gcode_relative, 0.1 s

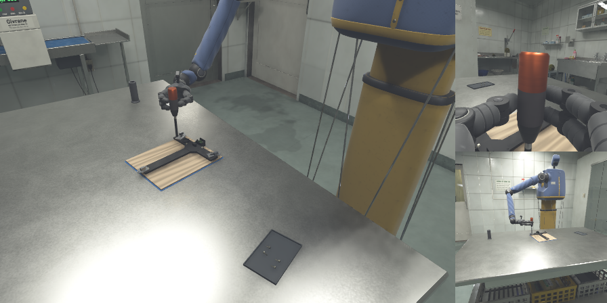R 598 -526 174, 56 83 0, 83 -56 0, 28, tips 0 -26 176, 15 25 177, -15 25 178. Base. Camera 1064 524 669, -48 -69 -54, -82 57 0

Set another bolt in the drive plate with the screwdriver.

G91 G1 X0.0 Y0.5 Z-0.7 A0.0 B0.0 C0.0 S13.1
